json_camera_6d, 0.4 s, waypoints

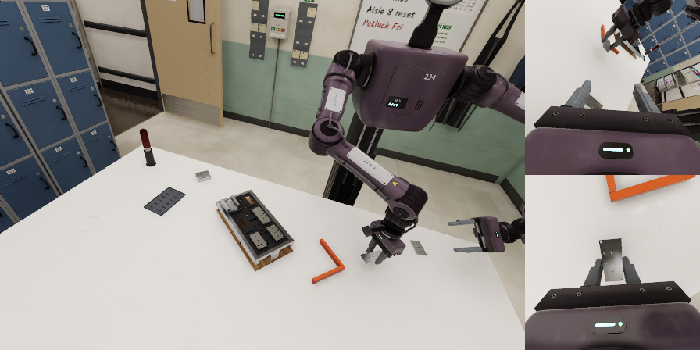R 388 278 824, -9 79 61, -29 -60 74, 36. L 671 215 825, -96 16 23, -14 -98 13, 78. Base. Camera 753, 9 -79 -61
{"right": {"position": [0.388, 0.278, 0.824], "rotation": [-0.953, 0.111, -0.281, -0.289, -0.602, 0.744], "gripper": 0.036}, "left": {"position": [0.671, 0.215, 0.825], "rotation": [-0.243, -0.098, -0.965, -0.135, -0.982, 0.133], "gripper": 0.078}, "base": [0.000, 0.000, 0.000]}

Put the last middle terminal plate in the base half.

{"right": {"position": [0.301, 0.250, 0.830], "rotation": [-0.995, -0.045, -0.091, -0.044, -0.617, 0.786], "gripper": 0.001}, "left": {"position": [0.653, 0.228, 0.855], "rotation": [-0.561, -0.238, -0.793, -0.251, -0.864, 0.437], "gripper": 0.078}, "base": [0.000, 0.000, 0.000]}
